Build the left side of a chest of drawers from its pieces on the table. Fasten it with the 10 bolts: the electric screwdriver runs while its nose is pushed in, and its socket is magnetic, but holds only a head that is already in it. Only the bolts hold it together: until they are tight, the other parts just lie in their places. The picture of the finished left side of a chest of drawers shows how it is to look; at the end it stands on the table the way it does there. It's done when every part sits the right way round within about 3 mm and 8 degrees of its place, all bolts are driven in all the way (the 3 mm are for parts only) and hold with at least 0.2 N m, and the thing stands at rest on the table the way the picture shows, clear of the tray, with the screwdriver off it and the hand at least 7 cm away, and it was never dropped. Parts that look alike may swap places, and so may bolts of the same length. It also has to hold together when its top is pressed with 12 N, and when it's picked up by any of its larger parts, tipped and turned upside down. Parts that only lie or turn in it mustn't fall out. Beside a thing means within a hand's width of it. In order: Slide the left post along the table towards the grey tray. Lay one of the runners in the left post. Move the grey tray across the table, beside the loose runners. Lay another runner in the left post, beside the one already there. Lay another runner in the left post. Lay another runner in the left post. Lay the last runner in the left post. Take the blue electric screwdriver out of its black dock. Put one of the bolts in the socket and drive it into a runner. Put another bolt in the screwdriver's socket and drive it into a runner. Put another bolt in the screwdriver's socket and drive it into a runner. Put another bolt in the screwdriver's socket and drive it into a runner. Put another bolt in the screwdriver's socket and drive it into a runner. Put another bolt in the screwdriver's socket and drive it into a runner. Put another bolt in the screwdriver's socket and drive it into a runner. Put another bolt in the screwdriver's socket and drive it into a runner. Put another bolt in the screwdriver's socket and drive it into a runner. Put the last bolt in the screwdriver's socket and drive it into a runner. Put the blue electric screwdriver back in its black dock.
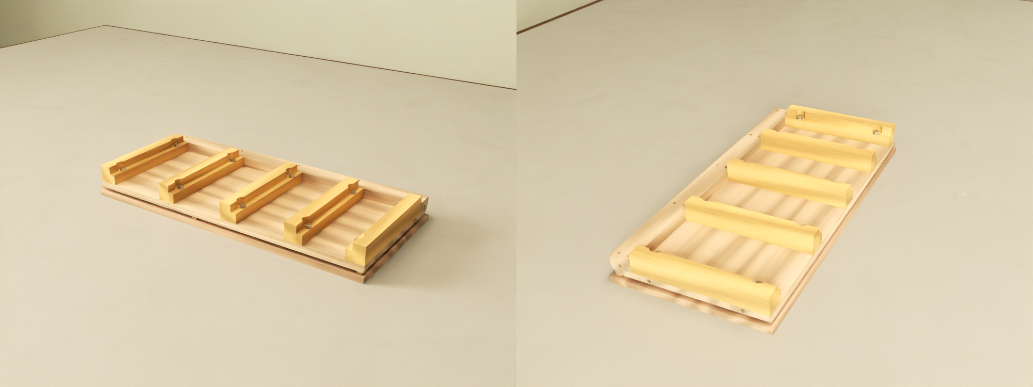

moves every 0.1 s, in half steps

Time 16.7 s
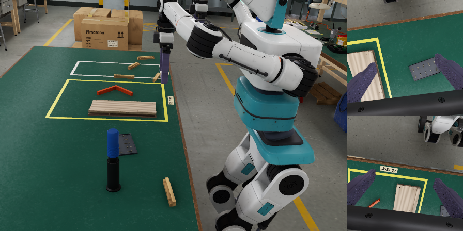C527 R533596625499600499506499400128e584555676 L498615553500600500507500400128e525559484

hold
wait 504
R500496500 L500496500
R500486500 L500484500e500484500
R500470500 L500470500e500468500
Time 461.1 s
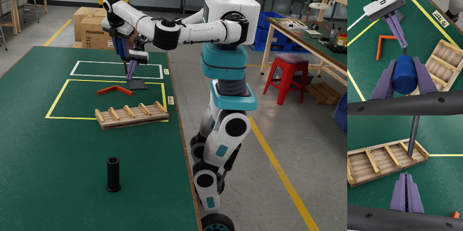C527 R455652633485556418402500518002e518605740 L452614613508589545590513458035e498568530

hold
R500500500500500500500
hold
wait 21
L502502502
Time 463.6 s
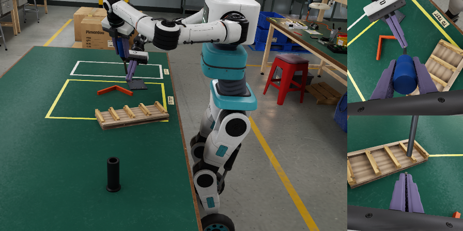C527 R455652633485556418402500518002e518605740 L452614613508589545590513458035e498568530

L502510508
L502516510
L502518510
L502518510
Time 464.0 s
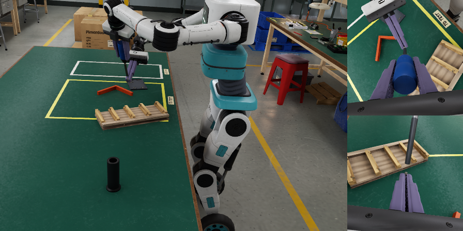C527 R455652633485556418402500518002e518605740 L452618615508589545590513458035e498570531

L502516510
L502514508
R500498500 L500510506
L500506504
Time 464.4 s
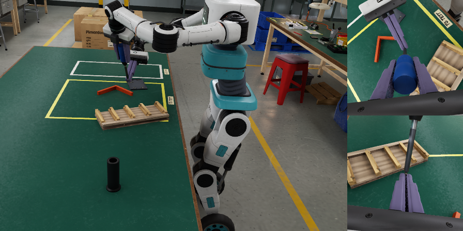C527 R455652633485556418402500518002e518605740 L452621617508589545590513458035e498571532

L500504502
L502502502
L502502502
L500502502500492498500
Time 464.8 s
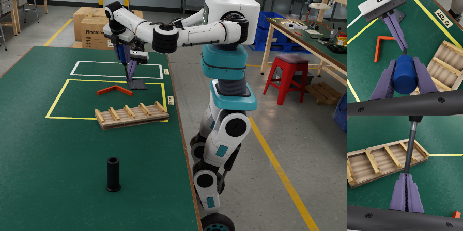C527 R455652633485556418402500518002e518605740 L452622617508589545590513459035e498572532

L500502500498480490500
L502502500498470484500
L502502502498464482500
L502502504496456478500
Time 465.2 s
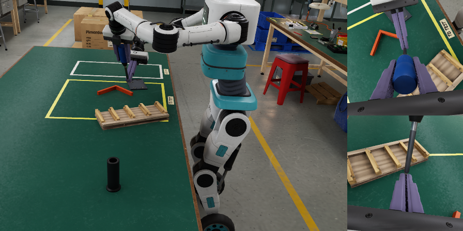C527 R455652634485556419402500518001e518605740 L452622617508589545598501482035e498571531

L502502504496448474500
L502504504496444472500
L502504504496440470500e500488498
L504504504494436468500
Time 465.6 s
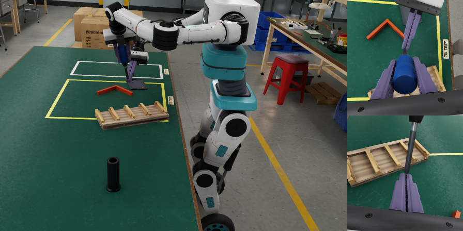C527 R455653634485556419402500518001e518605740 L453622617508589545594479526035e498569531

L504502502494434468500
L502500502494436468500
L502502502496440470500
hold
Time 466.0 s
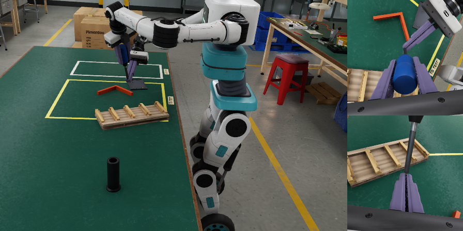C527 R455653634485556419402500518002e518606740 L453622617507589545567462564035e498567531

L500504502502516508500
L498504500504546524500
L500504500504554528500
L500504500502544522500
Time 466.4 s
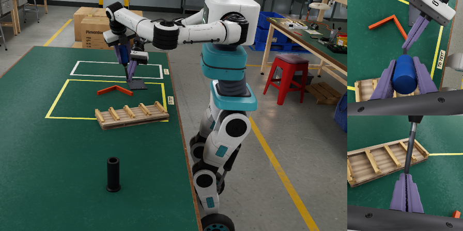C527 R455653634485556419402500518001e518606740 L453622617507589545588473540035e498569531

hold
L500504502500506504500
L500504502500502502500
hold
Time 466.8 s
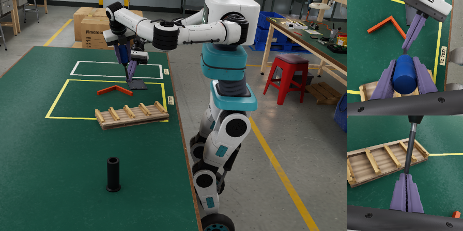C527 R455652634485556419402500518001e518606740 L453622617508589545590475535035e498569531

hold
hold
hold
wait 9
L500502500500498500500
